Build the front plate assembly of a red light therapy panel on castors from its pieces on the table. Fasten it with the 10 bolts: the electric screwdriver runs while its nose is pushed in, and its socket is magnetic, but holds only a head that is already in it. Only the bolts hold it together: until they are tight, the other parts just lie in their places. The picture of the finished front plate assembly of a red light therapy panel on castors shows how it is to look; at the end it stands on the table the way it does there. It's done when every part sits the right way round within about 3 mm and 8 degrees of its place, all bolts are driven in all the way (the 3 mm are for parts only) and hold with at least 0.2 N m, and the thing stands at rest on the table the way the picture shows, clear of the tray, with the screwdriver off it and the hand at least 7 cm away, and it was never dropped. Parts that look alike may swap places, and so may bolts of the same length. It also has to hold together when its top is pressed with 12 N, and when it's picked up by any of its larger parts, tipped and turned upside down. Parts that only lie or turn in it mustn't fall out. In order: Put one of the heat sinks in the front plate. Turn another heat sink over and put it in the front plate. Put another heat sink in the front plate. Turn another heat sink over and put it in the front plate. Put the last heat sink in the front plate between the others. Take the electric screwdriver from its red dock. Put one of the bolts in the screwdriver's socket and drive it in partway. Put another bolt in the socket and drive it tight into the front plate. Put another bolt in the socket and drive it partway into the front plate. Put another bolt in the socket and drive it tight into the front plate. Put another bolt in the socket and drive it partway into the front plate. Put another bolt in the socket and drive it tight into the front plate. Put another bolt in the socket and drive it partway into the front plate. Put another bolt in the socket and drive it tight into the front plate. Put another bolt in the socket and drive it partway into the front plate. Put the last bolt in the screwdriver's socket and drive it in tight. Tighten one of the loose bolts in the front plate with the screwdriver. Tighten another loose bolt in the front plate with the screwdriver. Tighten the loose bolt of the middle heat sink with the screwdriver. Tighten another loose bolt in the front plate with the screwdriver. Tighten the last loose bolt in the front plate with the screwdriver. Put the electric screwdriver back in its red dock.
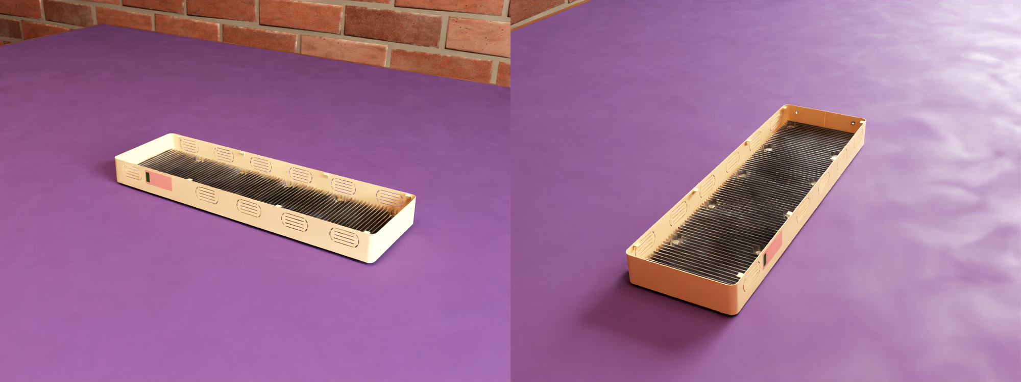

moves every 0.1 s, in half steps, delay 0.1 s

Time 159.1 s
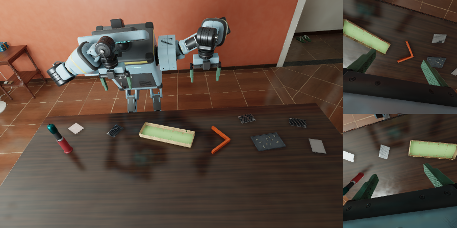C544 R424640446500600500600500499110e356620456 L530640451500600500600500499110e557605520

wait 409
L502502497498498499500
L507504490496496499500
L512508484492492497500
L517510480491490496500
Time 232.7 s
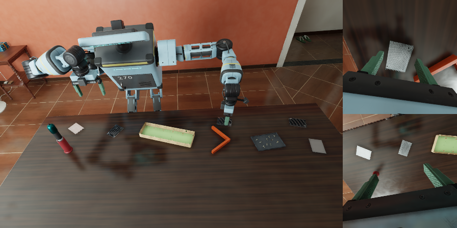C544 R388648447501600501600499500110e318618469 L567715455499600500472499404076e569640530

L493502503
L488508504
L485512504501500498500
L488516504
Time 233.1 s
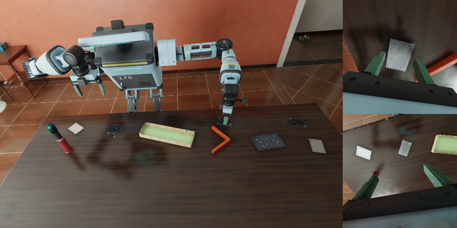C544 R388648447501600501600499500110e318618469 L565716455500600500472500404068e569640530

L493518503
L499518502
L502514501
L500508500
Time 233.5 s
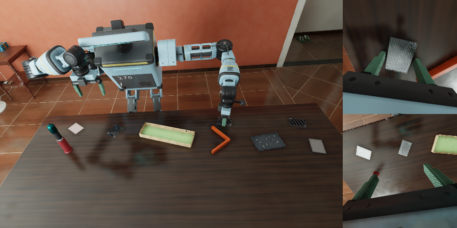C544 R388648447501600501600499500110e318618469 L564720456500600500472500404068e569641529

hold
L500500500
L500500500500500500477
hold
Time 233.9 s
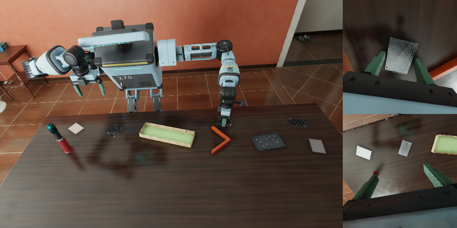C544 R388648447501600501600499500110e318618469 L564720456500600500472500404068e569642529

hold
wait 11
L502496501
L502490501
L500478500
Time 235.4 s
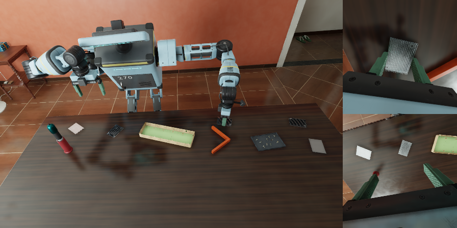C544 R388648447501600501600499500110e318618469 L564720456500600500472500404056e569642529

L497468500
L488462499500504500500
L475462497500510500500
L453468494500518500500
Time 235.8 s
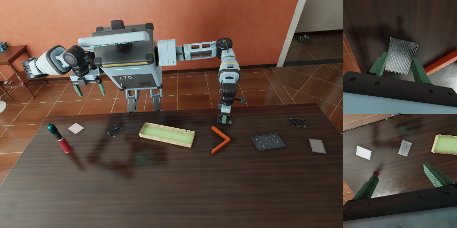C544 R388648447501600501600499500110e318618469 L563714456500600500471500404056e569639530

L433478491500528500500
L416486487500534500500
L406492487502538501500
L400496488502540501500
